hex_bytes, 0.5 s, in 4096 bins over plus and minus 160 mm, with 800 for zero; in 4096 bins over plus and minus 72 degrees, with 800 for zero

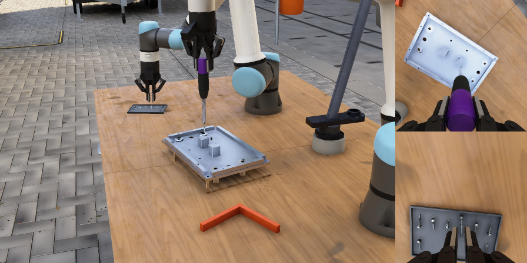R -211 581 1822, -4 100 1, 100 4 -2, 9. L 5 330 1330, 0 100 0, -85 0 52, 31. Camera 1393, -1 38 93, 100 4 0

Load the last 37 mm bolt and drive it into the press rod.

803802848800800800E357FD7FF838800800800FFF
